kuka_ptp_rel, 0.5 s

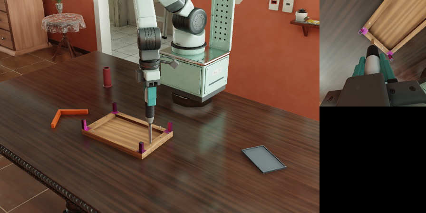R joints 9 44 43 101 -38 49 84, 460 150 213, 0 0 -100, -53 -85 -1, 32. Camera 1365 983 815, -67 -58 -46, -65 76 0

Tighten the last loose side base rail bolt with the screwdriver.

PTP_REL {A1 -0.38, A2 0.54, A3 -0.59, A4 0.14, A5 -0.41, A6 -0.73, A7 0.29}
GRIP(0.1)
